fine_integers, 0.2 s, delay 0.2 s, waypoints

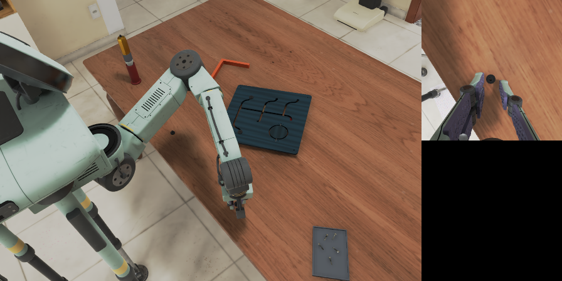R 498 -218 42, 14 23 -96, 86 -52 0, 25. Base. Camera 178 -699 1014, 31 57 -76, 80 -58 -11
49803,-21752,4229,-26012,-14708,-3494,2456,0,0,0

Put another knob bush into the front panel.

49860,-21788,4271,-26077,-14783,-3397,2458,-4,16,1
